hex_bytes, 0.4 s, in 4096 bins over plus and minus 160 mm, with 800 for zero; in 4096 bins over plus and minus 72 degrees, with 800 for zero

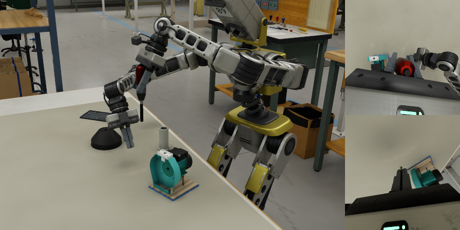R -149 629 1251, 30 83 -46, 93 -13 35, 3. L -110 394 1202, -42 88 -22, -46 1 89, 30. Base. Camera 724, 0 38 93, 100 -1 0

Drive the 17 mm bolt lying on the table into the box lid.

7628527C279D740AE1F1F800800800800800800FFA800800800
